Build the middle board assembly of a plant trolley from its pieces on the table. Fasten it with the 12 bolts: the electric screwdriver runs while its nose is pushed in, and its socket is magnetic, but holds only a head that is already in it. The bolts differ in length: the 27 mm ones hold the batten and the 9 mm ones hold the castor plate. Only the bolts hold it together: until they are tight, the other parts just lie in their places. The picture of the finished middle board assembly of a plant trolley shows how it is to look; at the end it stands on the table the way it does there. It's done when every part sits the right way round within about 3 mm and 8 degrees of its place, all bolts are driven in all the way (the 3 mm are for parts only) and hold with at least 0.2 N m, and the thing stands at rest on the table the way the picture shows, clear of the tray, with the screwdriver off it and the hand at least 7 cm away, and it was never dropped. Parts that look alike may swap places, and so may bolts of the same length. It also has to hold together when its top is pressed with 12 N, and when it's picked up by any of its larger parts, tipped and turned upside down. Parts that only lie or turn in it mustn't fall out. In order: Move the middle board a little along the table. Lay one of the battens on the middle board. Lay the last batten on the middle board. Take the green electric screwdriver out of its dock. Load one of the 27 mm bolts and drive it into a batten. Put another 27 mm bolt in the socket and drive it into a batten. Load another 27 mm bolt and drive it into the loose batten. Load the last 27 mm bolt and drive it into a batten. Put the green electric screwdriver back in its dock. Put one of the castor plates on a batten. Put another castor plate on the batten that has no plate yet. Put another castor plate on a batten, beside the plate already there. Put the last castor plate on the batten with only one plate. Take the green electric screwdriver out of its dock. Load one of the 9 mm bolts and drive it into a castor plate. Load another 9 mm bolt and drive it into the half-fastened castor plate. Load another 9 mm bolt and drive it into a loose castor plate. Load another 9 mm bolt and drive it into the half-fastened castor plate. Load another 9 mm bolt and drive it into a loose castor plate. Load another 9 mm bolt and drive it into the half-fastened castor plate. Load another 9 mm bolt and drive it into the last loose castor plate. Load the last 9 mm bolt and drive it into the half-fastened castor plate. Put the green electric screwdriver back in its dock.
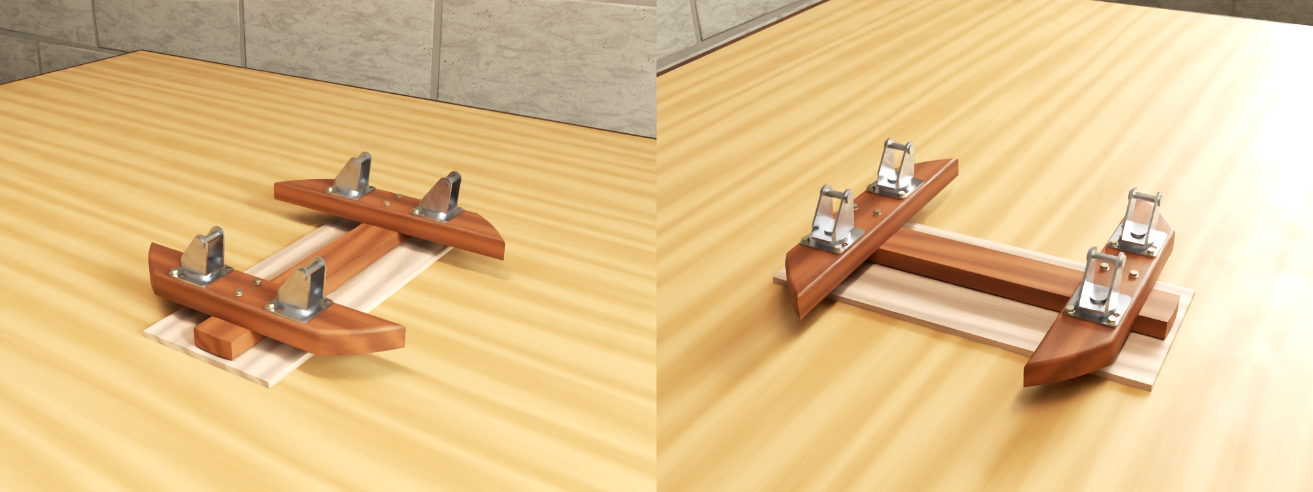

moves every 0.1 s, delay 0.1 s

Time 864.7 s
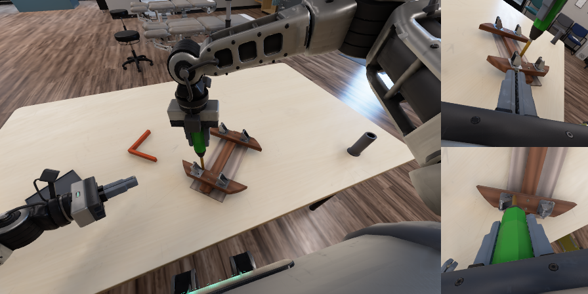C550 R485586322500600499600500497033e555513319 L445597298579514560562483423002e386570197 E485550

L513494488517502500500
L509497492511502499500
L504499497505501499500
hold
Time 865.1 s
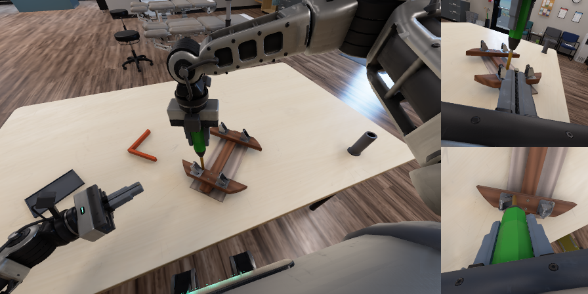C550 R485585322500600499600500497033e555513319 L449594294580500560560500420002e392575193 E485550

hold
hold
hold
hold
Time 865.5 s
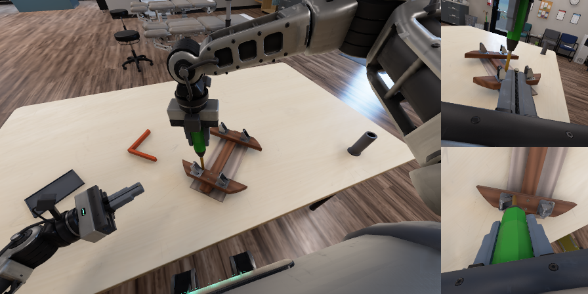C550 R485585322500600499600500497033e555513319 L449594294580500560560500420002e392575193 E485550

hold
hold
hold
hold
